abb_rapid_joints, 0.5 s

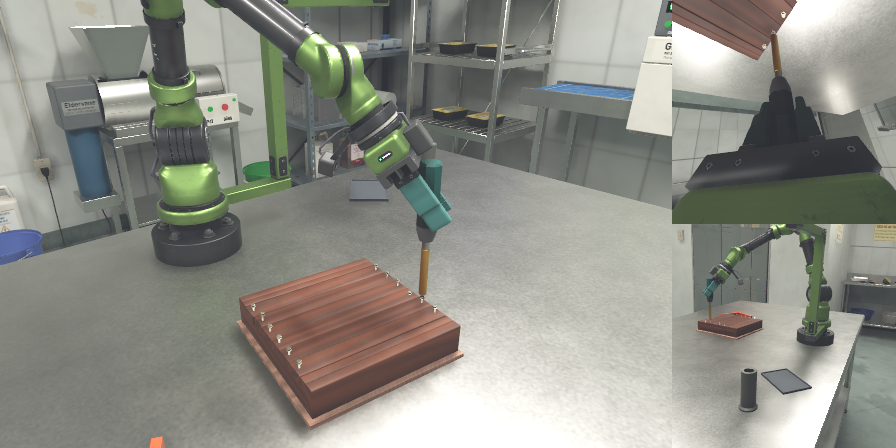R joints 29 19 44 109 2 28 -45, 477 143 188, 46 39 -80, -64 77 0, 32. Camera 847 -312 432, -72 56 -41, 62 78 -2
MoveAbsJ [28.6,19.4,44.4,108.5,2.3,28.4,-44.6], vmax, fine, tool0;
g_MoveTo 32.3;

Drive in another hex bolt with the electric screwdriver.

MoveAbsJ [28.3,19.8,44.2,108.8,2.3,27.5,-44.3], vmax, fine, tool0;
g_MoveTo 0.3;
